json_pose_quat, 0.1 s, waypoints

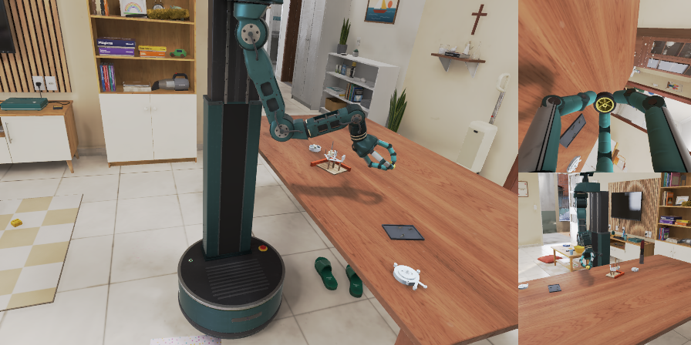R 319 500 146, 51 69 -52, 59 16 79, 29, tips 0 -23 151, 20 12 150, -19 11 150. Base. Camera 1209 -385 627, -83 33 -44, 33 94 8
{"arm": {"position": [0.319, 0.500, 0.146], "rotation": [0.059, 0.428, 0.758, 0.488], "gripper": 0.029, "thumb": [0.000, -0.023, 0.151], "index": [0.020, 0.012, 0.150], "middle": [-0.019, 0.011, 0.150]}, "base": [0.000, 0.000, 0.000]}

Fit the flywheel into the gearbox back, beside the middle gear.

{"arm": {"position": [0.298, 0.491, 0.159], "rotation": [0.007, 0.530, 0.699, 0.480], "gripper": 0.014, "thumb": [0.000, -0.005, 0.142], "index": [-0.002, -0.003, 0.138], "middle": [0.002, -0.002, 0.138]}}
